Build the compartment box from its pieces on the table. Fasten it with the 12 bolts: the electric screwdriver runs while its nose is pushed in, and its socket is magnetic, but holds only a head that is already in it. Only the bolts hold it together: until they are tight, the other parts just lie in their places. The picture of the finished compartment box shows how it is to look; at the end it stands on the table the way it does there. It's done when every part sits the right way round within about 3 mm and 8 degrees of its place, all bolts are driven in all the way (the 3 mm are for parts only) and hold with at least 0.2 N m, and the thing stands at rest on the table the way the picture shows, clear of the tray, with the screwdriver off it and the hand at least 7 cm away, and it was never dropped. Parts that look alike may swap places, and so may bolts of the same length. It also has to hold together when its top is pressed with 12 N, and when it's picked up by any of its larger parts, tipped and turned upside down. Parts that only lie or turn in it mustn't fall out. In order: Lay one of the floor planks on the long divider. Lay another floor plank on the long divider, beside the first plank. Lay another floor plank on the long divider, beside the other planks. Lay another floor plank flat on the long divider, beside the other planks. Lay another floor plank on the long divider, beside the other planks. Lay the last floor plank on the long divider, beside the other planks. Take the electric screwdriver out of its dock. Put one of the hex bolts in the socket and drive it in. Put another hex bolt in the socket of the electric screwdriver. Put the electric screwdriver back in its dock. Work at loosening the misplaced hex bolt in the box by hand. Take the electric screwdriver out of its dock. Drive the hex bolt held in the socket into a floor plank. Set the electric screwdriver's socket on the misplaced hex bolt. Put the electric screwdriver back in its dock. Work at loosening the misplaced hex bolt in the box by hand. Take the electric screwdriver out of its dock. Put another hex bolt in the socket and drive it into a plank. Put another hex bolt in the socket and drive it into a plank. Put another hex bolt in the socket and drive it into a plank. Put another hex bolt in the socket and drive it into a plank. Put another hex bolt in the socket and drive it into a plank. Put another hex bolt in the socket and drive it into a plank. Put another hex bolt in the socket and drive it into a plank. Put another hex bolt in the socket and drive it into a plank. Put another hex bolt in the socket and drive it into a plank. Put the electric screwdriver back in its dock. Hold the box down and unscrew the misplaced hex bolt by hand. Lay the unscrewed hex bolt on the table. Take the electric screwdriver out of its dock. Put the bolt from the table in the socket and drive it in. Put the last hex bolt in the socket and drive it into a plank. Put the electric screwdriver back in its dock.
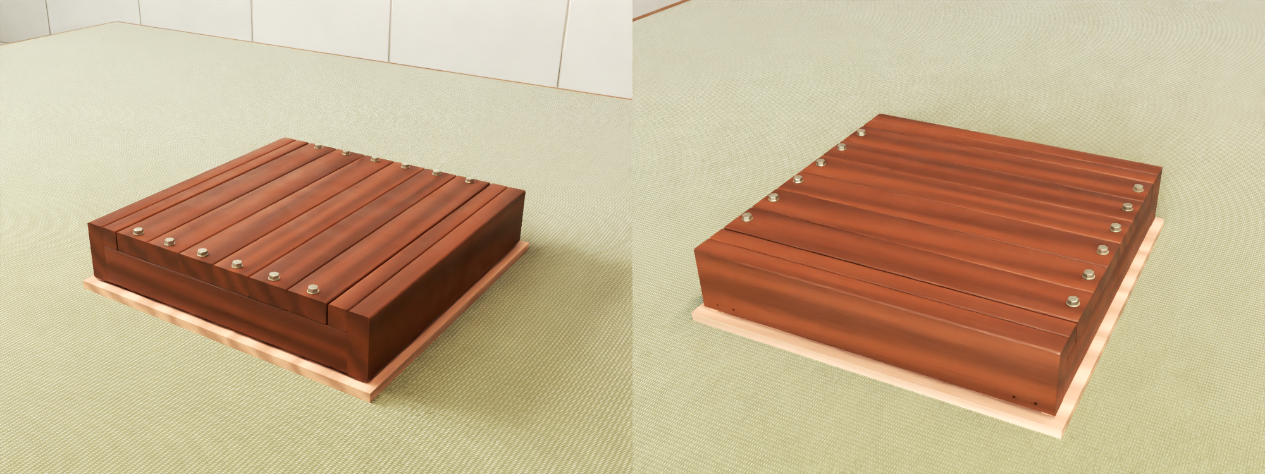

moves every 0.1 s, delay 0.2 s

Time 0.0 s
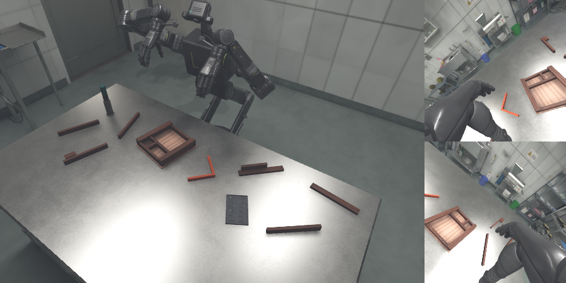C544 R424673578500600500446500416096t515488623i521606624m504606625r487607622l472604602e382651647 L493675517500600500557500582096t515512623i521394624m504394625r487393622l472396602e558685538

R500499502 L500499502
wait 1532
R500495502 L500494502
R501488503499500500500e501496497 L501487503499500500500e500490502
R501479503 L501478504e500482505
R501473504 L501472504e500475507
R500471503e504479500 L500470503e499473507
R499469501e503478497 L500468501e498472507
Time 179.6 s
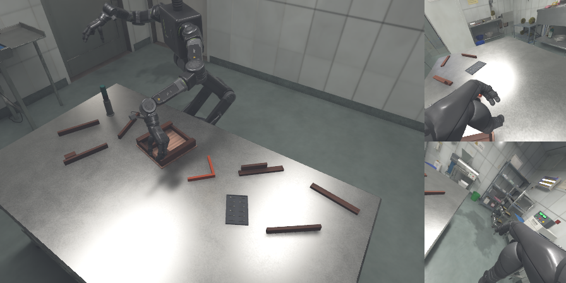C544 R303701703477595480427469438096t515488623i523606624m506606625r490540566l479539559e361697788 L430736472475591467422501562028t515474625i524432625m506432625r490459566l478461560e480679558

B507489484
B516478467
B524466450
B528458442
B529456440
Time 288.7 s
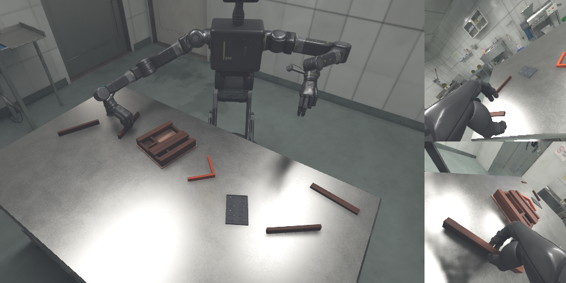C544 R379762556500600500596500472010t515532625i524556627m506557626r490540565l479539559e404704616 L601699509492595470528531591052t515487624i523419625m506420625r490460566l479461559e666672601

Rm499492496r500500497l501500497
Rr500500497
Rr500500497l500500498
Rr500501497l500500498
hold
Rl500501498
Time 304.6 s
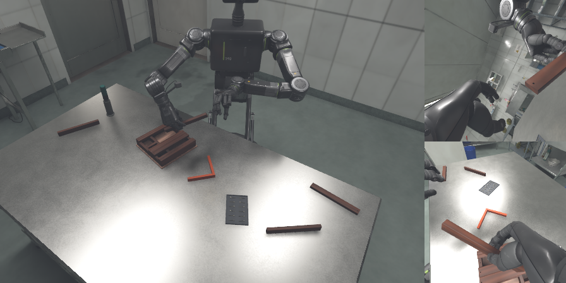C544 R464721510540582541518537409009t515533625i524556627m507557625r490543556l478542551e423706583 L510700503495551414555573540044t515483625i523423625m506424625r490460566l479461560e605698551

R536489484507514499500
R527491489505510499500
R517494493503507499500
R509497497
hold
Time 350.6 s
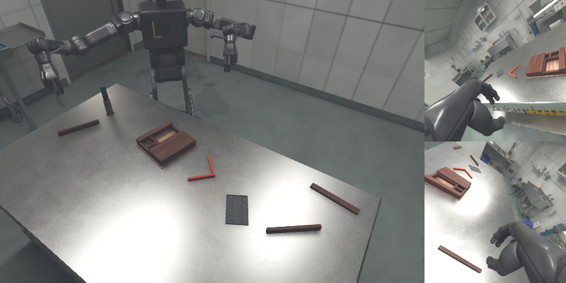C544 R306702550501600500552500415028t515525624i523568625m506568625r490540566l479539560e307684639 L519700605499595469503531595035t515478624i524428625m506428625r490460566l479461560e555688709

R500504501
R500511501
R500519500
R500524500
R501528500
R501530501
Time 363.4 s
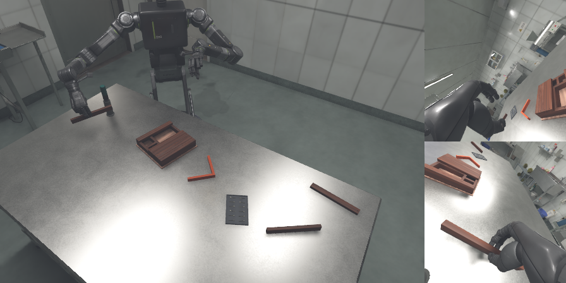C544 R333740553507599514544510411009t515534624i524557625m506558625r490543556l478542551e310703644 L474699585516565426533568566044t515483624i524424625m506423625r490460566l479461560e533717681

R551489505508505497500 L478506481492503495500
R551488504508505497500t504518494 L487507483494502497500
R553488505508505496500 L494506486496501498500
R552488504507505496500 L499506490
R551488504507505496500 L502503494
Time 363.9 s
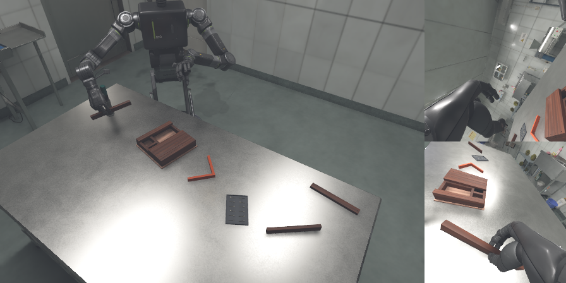C544 R360735556515595526537520409009t515534624i524557625m506558625r490543556l478542551e319705637 L462701574518550415542574553044t515483624i524424625m506423625r490460566l479461560e521724674

R549488504507505497500 L502501498
R550487505507505497500
R551487506507505497500
R551488506508505496500
R551488505508506496500
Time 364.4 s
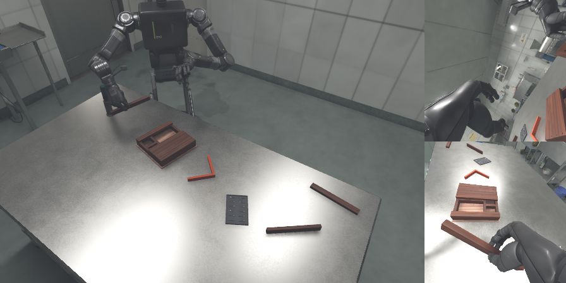C544 R386729558523590537530529409009t515534624i524557625m506558625r490543556l478542551e332706628 L462703572518550415543574552044t515483624i524424625m506423625r490460566l479461560e519725674

R550488504507506497500
R550489504507505497500e532492487
R550489504507505496500
R549489504507505496500
R546490504507505497500
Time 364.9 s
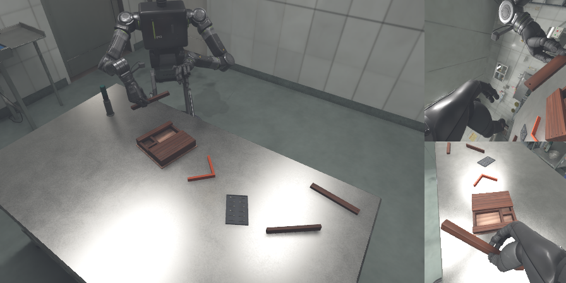C544 R410724561532583545524539411009t515534624i524557625m506558625r490543556l478542551e349704621 L462703572518550415543574552044t515483624i524424625m506423625r490460566l479461560e519725674

R540490503506504497500
R531492503504503498500
R522494503503502498500i497488495
R514496502501502499500t504517494
hold
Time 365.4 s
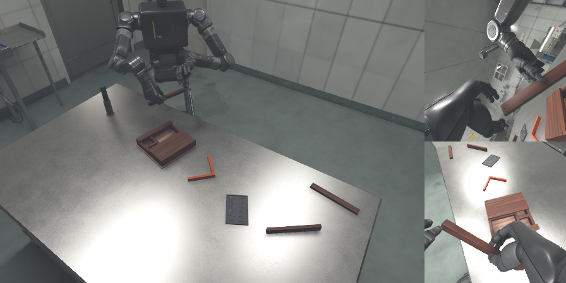C544 R434720563540576552519549415009t515534624i524557625m506558625r490543556l478542551e365700617 L462703572518550415543574552044t515483624i524424625m506423625r490460566l479461560e519725674

hold
hold
hold
B500500499
B500500491
B500501475
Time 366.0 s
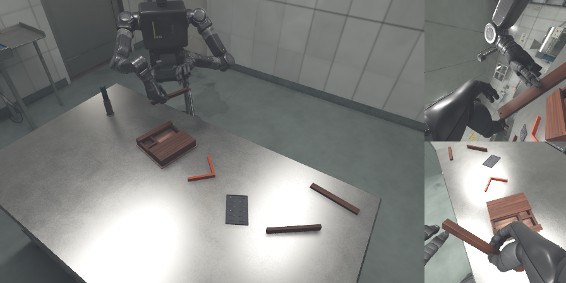C544 R436719563541575552518549415009t515534624i524557625m506558625r490543556l478542551e368699617 L462703572518550415543574552044t515483624i524424625m506423625r490460566l479461560e519725674

B500502457
B500502445
B500502440
B501501442
B501501451
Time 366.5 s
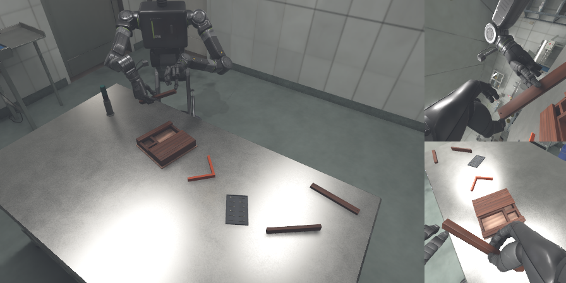C544 R420719562546575547509549413009t515534624i524557625m506558625r490543556l478542551e358699623 L447703568508550414548574547044t515483624i524424625m506423625r490460566l479461560e515725663

B500501467
B500501485
R502498502
hold
R500499501501500500500
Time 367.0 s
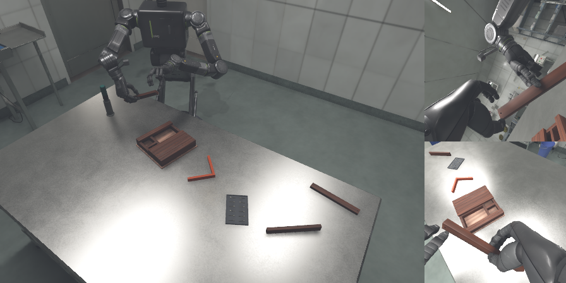C544 R398719564553575539495549413009t515534624i524557625m506558625r490543556l478542551e346699634 L425703565495550413555574539044t515483624i524424625m506423625r490460566l479461560e507725649

hold
hold
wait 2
Rt503517495
hold
hold
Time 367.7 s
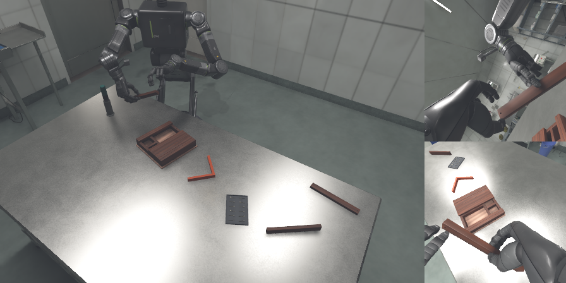C544 R399719564553575540496550413009t515534624i524557625m506558625r490543556l478542551e347699633 L426703565495550413555574539044t515483624i524424625m506423625r490460566l479461560e508725649

Rm499494498
hold
hold
Rt504518494m500494497
hold
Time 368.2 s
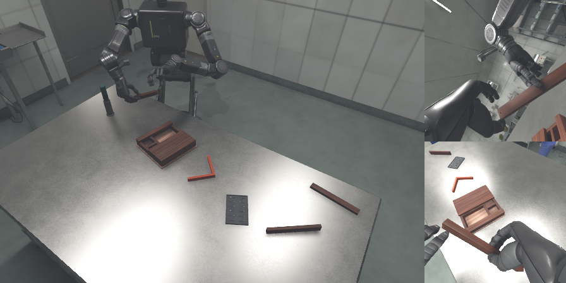C544 R399719564553575540496550413009t515534624i524556625m506558625r490543556l478542551e347699633 L426703565495550413555574539044t515483624i524424625m506423625r490460566l479461560e508725649

hold
hold
Rt503518494
hold
hold
hold
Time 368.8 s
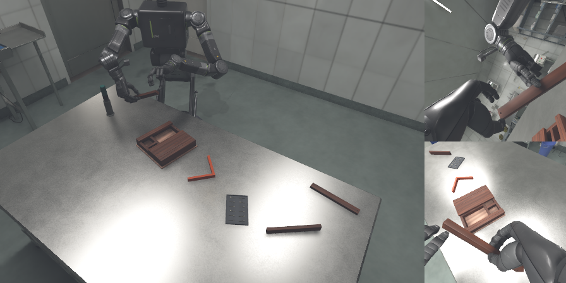C544 R399719564553575540496550413009t515534624i524556625m506558625r490543556l478542551e347699633 L426703565495550413555574539044t515483624i524424625m506423625r490460566l479461560e508725649

Ri498487495
hold
hold
hold
hold
hold
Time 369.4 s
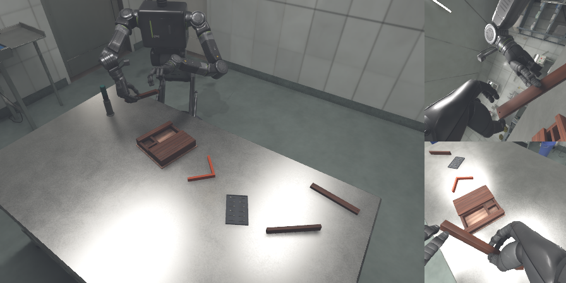C544 R399719564553575540496550413009t515533624i525556625m506558625r490543556l478542551e347699633 L426703565495550413555574539044t515483624i524424625m506423625r490460566l479461560e508725649

Rt504518494
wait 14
Ri496487494
Rt505518494
hold
Rm500495498
Rt504518494
hold
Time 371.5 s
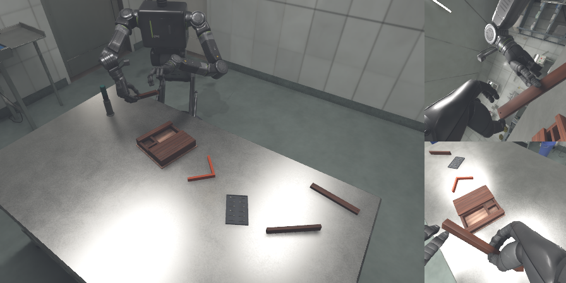C544 R399719564553575540496550413009t515533625i524556625m506558625r490543556l478542551e347699633 L426703565495550413555574539044t515483624i524424625m506423625r490460566l479461560e508725649

Ri497487495
hold
hold
hold
hold
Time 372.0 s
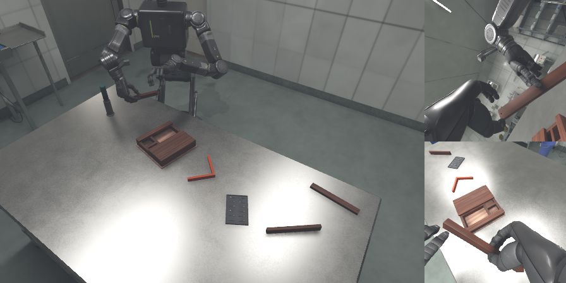C544 R399719564553575540496550413009t515534624i523557625m506558625r490543556l478542551e347699633 L426703565495550413555574539044t515483624i524424625m506423625r490460566l479461560e508725649

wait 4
L500501497499500500500
L499503493498499501500
L499505490498499501500
L499505490498499501500
Rt503518494 L500505490
L500505493
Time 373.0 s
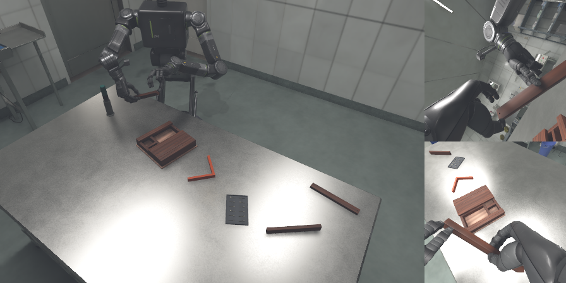C544 R399719564553575540496550413009t515534624i523557625m506558625r490543556l478542551e347699633 L426704563495548413554575539044t515483624i524424625m506423625r490460566l479461560e506726650

L499503495
L499501497
hold
L500499500
hold
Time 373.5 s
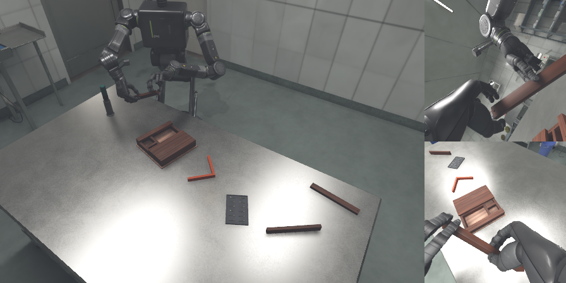C544 R399719564553575540496550413009t515534624i523556625m506558625r490543556l478542551e347699633 L425707558496547412553576538044t515483624i524424625m506423625r490460566l479461560e504727650

hold
hold
hold
Ri498487494
hold
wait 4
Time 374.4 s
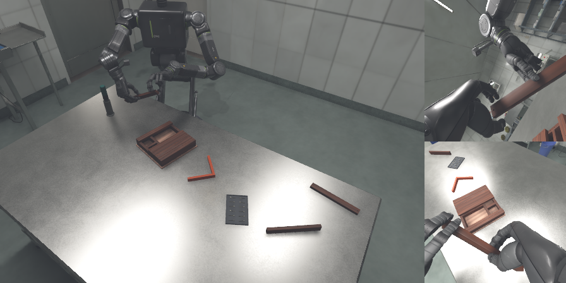C544 R399719564553575540496550413009t515534624i523556625m506558625r490543556l478542551e347699633 L425707558496547412553576538044t515483624i524424625m506423625r490460566l479461560e504727650

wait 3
Ri499488495
hold
Ri498488495
hold
hold
Lt500497500i500502500m500503500
Lt500495500i500504500m500505500
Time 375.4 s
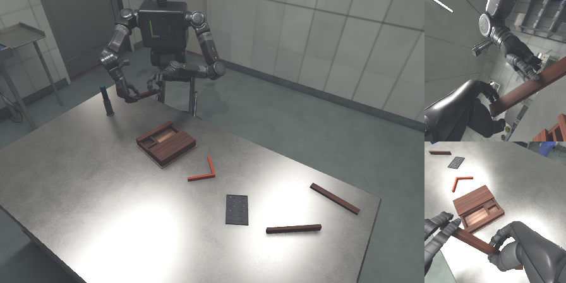C544 R399719564553575540496550413009t515534624i524556625m507558625r490543556l478542551e347699633 L425707558496547412553576538044t515483624i524424625m506423625r490460566l479461560e504727650

Rt504518494 Li500504500m500505500
Lt500496500i500504500m500505500
Lt500497500i500504500m500505500
Lt500497500i500504500m500505500
Lt500497500i500504500m500505500
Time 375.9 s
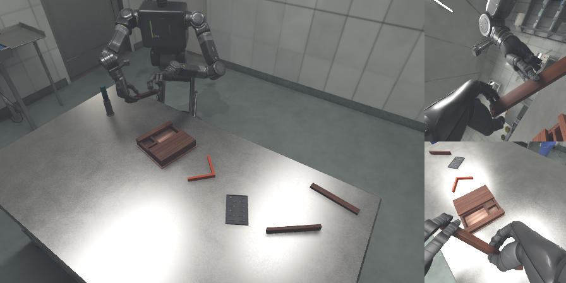C544 R399719564553575540496550413009t515534624i524556625m507558625r490543556l478542551e347699633 L425707558496547412553576538033t515477624i524429625m506430625r490460566l479461560e504727650

Lt500496500i500504500m500505500
Li500504500m500502500
Lt500501500i500504500m500500499
Rt505518494 Lt500495499i499502500m500504499
Lt501482495i498506498m500509497r500499498l500500498
Lt503471490i498512496m499514495r500500497l501500497
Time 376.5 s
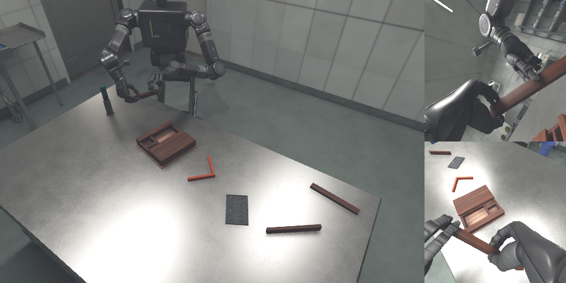C544 R399719564553575540496550413009t515534624i524556625m507558625r490543556l478542551e347699633 L425707558496547412553576538026t515475625i524435625m506435626r490460566l479461560e504727650

Lt503469488i498514495m499515493r500500497
Rm499494497 Lm499516493r500500497l501499497
Lt503470489i498514495r500500497
Lr500500497l500500498
Lr500500497l500500498
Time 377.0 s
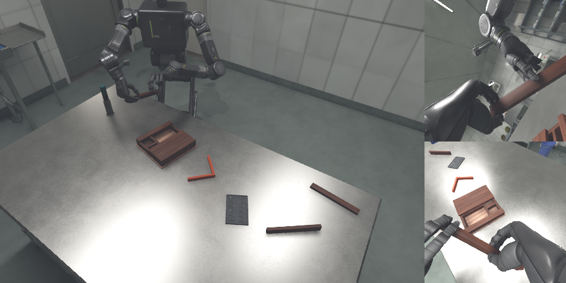C544 R399719564553575540496550413009t515534624i524556625m506558625r490543556l478542551e347699633 L425707558496547412553576538022t515473624i523436625m506436625r490460562l479461556e504727650

Ll500500498
Lr500499497l500499498
Ll500499498
hold
Lr499499499l500499499
hold
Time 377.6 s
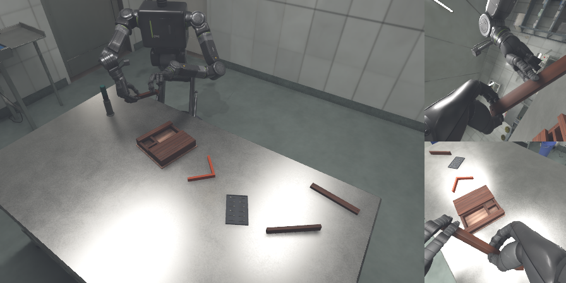C544 R399719564553575540496550413009t515533624i524556625m506558625r490543556l478542551e347699633 L425707558496547412553576538022t515473624i523436625m506436625r491459557l479459552e504727650

Rm500495498 Lr499498499
Rt504518494
hold
hold
hold
Rm499494498
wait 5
Rt504516495i498489496m500495498
Rt502507498i499495498m500498499
Rt500499500i499500500m500501500
Rt500499500i500501500
Rt500499500i500502500m500502500
Rt500498500i500502500m500502500
Rt500496500i500504500m500504500
Rt500492500i500510500m500509500r500498503l500498504
Rt501491500i500512500m500511500r500499503l500499503
Rr500498506l500498506
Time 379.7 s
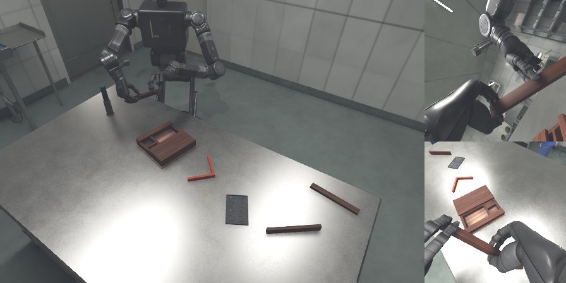C544 R399719564553575540496550413016t514530625i524560625m506562625r490543556l478542551e347699633 L425707558496547412553576538022t515473624i523436625m506436625r490457556l478458551e504727650

Rt500497500r500500504
Rr500500504l500500503
Rr500500502l501500502
R497494499r500500502
R493488496r500500502
